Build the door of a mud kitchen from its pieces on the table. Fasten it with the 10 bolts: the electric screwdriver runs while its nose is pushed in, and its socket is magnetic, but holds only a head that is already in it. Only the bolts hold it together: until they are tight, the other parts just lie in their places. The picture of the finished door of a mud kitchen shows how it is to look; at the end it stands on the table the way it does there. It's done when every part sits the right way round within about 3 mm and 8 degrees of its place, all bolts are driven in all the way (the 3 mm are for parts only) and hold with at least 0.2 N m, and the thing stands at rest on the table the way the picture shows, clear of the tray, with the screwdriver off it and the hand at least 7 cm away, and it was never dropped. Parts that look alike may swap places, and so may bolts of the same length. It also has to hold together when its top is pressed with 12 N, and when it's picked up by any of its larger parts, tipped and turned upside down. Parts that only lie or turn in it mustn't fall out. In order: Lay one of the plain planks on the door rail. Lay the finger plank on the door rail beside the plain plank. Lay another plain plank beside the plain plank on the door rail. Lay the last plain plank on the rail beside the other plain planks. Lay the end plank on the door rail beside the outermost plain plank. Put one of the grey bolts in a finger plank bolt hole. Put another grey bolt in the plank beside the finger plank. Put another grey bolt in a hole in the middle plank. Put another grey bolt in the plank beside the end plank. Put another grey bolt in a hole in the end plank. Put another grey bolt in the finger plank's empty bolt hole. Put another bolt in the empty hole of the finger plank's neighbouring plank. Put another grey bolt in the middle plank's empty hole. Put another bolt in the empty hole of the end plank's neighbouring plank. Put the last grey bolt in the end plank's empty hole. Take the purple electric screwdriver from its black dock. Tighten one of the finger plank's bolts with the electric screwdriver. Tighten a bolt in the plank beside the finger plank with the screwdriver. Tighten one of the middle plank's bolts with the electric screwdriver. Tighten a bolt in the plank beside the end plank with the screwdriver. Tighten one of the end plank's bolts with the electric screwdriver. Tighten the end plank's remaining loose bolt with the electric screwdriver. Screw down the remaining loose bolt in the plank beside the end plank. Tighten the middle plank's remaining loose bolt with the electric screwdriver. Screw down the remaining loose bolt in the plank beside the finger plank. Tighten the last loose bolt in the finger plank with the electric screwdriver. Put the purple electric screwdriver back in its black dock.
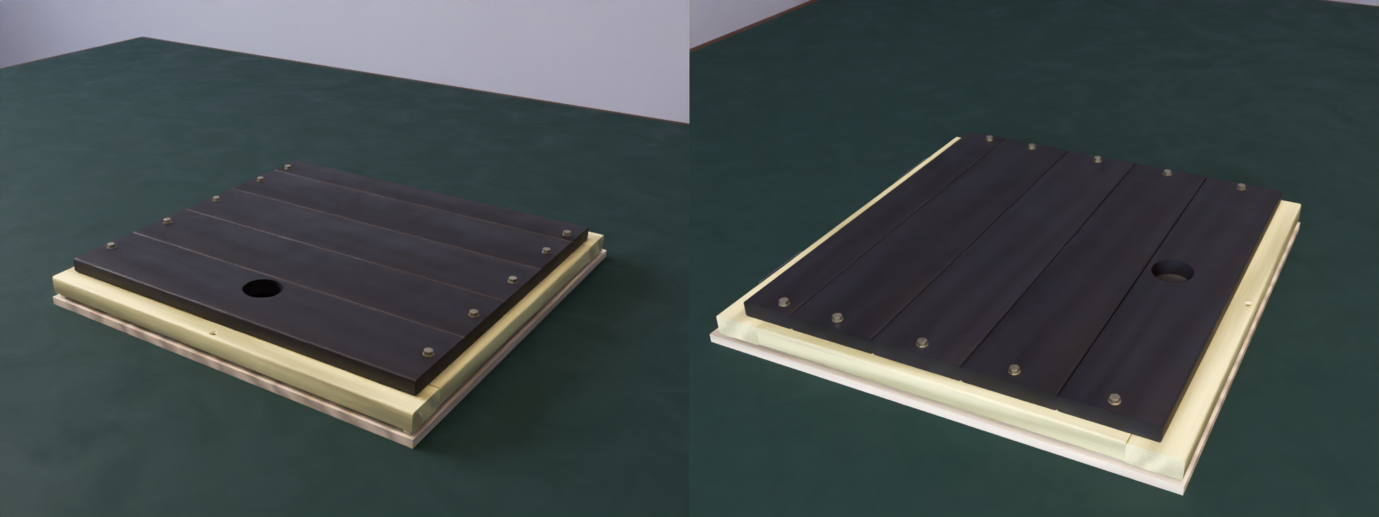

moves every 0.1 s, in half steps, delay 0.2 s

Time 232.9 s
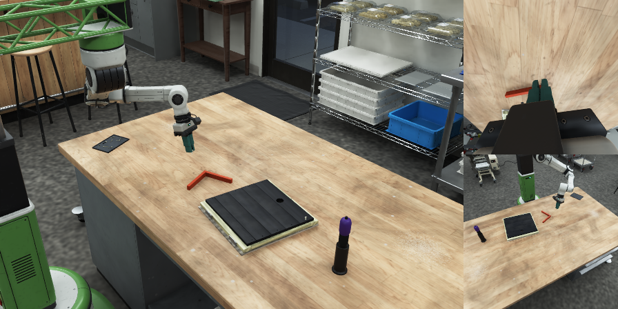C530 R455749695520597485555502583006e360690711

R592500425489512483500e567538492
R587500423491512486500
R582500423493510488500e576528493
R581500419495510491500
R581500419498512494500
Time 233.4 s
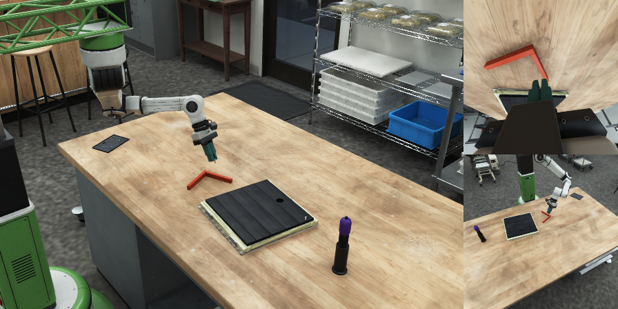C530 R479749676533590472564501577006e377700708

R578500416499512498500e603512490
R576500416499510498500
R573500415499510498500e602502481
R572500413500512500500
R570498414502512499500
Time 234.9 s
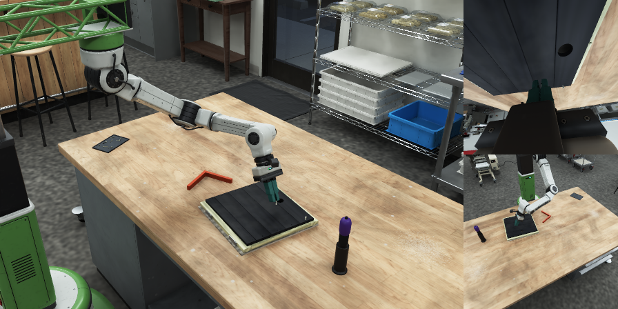C530 R537750603524589461585501553006e457697676

R539520449501506497500
R522524473
R510520492
R503514501
hold
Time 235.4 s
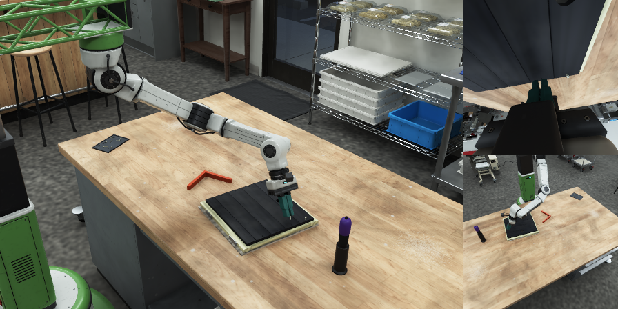C530 R545755592523589460587500549006e465694663

hold
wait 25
R501500497
R502502495
R504504492
R504506492
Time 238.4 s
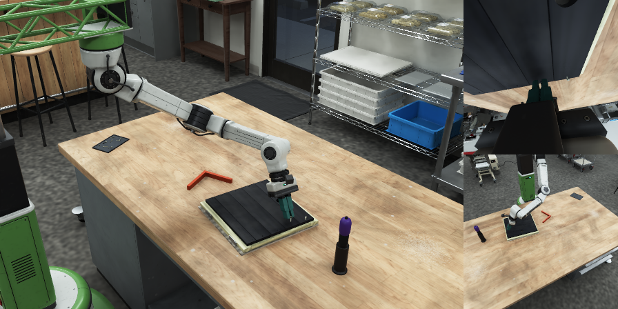C530 R545756591523589460587500549006e465695663

R502506495
R499506498
R500506500
R500506500
R500506500
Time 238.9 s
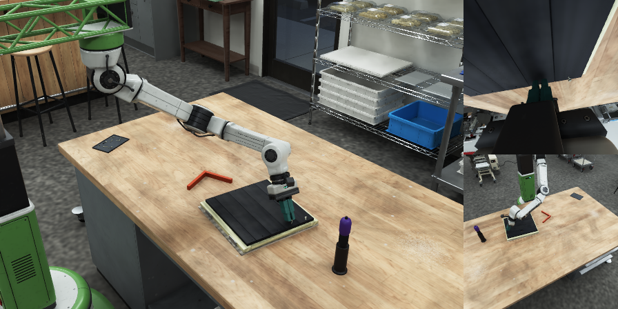C530 R546758590523589460587500549006e465695661

R500504500
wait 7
R500500500500500500514
R500500500500500500505
hold
hold
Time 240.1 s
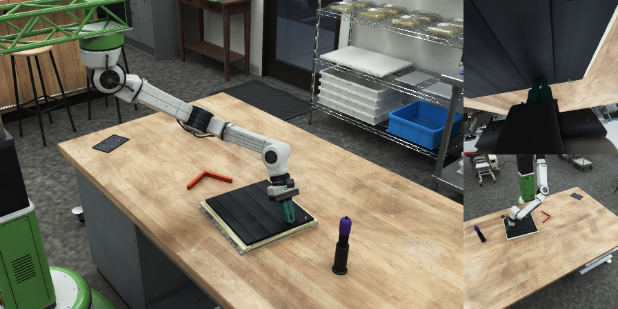C530 R546759590523589460587500549006e465695660

hold
hold
hold
hold
hold
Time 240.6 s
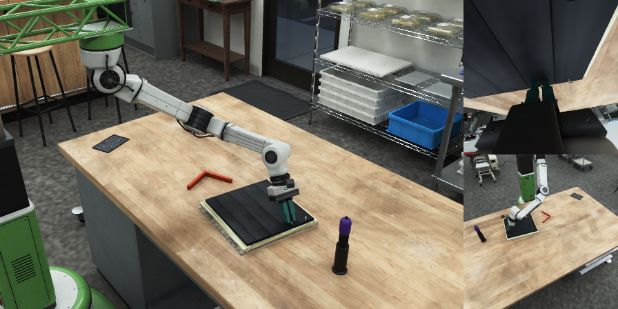C530 R546759590523589460587500549011e465695660

hold
hold
hold
hold
hold
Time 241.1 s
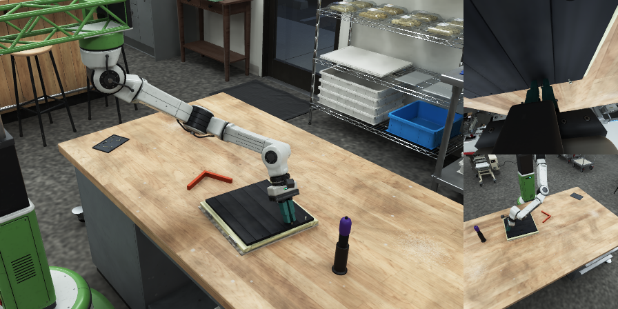C530 R546759590523589460587500549011e465695660

hold
hold
hold
hold
hold
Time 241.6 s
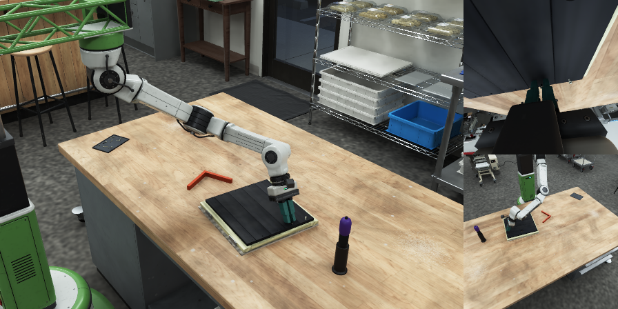C530 R546759590523589460587500549011e465695660

hold
hold
hold
hold
hold
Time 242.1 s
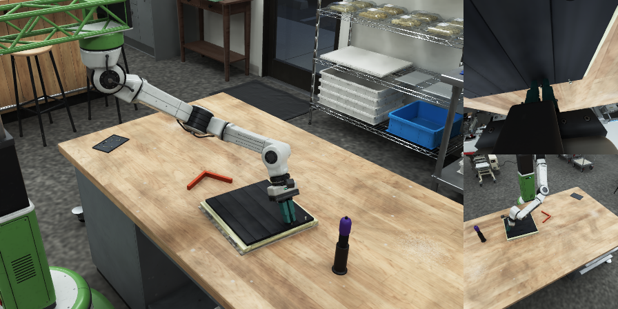C530 R546759590523589460587500549011e465695660

hold
hold
hold
hold
hold
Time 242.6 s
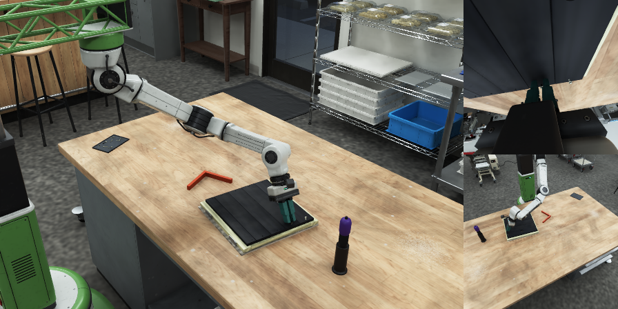C530 R546759590523589460587500549011e465695660

hold
hold
hold
hold
hold
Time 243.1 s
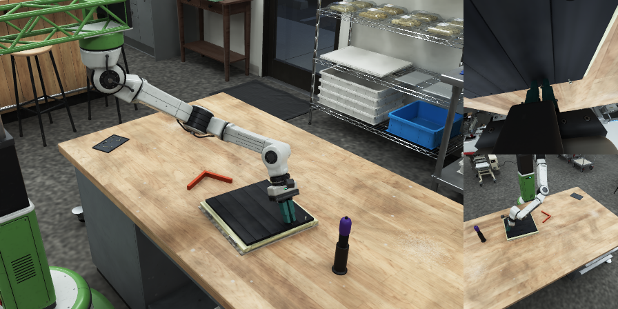C530 R546759590523589460587500549011e465695660

hold
hold
hold
hold
hold
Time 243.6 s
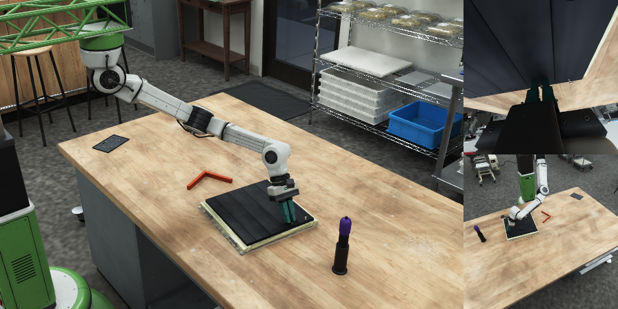C530 R546759590523589460587500549011e465695660

hold
hold
hold
hold
hold
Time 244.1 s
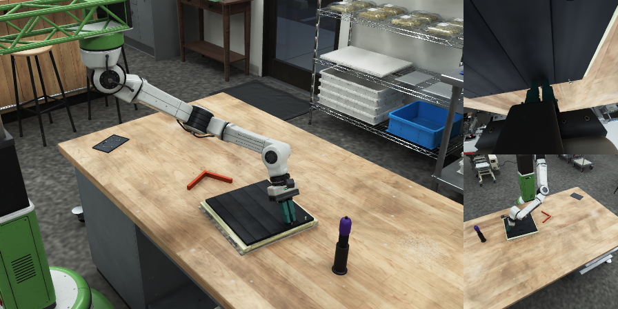C530 R546759590523589460587500549011e465695660

hold
hold
hold
hold
hold
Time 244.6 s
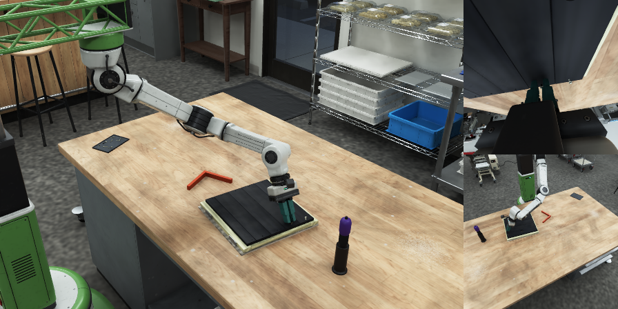C530 R546759590523589460587500549011e465695660

hold
hold
hold
hold
hold
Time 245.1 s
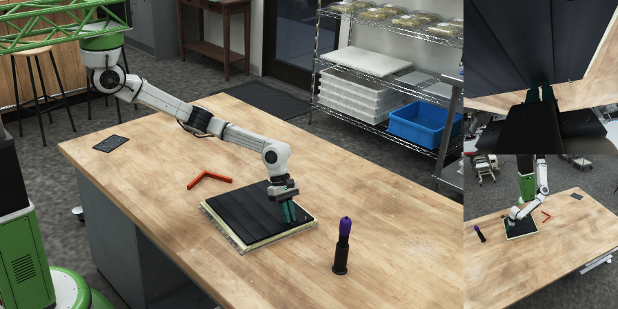C530 R546759590523589460587500549011e465695660

hold
hold
hold
hold
hold
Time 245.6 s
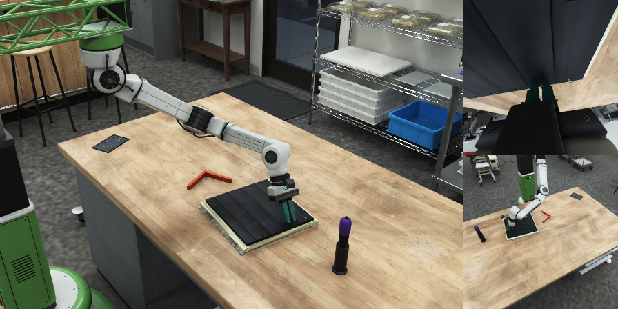C530 R546759590523589460587500549011e465695660

hold
hold
hold
hold
hold
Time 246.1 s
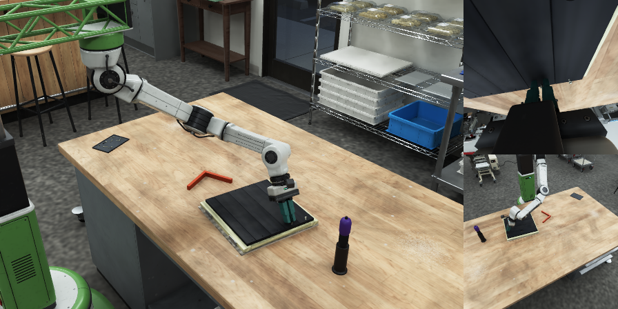C530 R546759590523589460587500549011e465695660

hold
R500498500
R497484503500502500500
R492464512
R480460539503508501500e493486545
